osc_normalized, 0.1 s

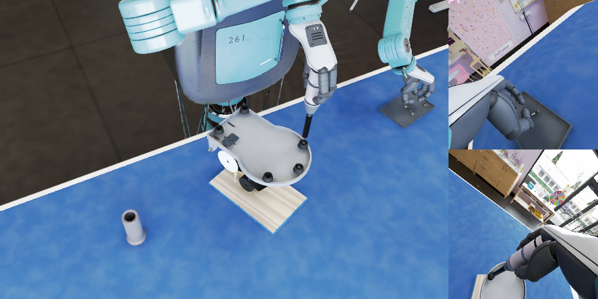R 461 -28 368, 4 2 -100, 98 -18 4, 27, tips 8 28 124, 25 68 125, 7 71 125. L 371 447 39, 18 -3 -98, -15 -99 0, 4, tips 18 -33 106, 19 -61 107, 6 -44 74. Base. Camera 963 -477 980, -56 28 -78, 44 90 0

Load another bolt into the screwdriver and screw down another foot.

[0.000, 0.000, 0.000, 0.000, 0.000, 0.000, 0.75, 0.000, 0.000, 0.000, 0.000, 0.000, 0.000, 0.000, 0.000, 0.000, 0.002, -0.006, -0.044, 0.000, 0.000, 0.000, 0.93, 0.000, 0.000, 0.000, 0.000, 0.000, 0.000, 0.000, 0.000, 0.000, 0.000, 0.000, 0.000]
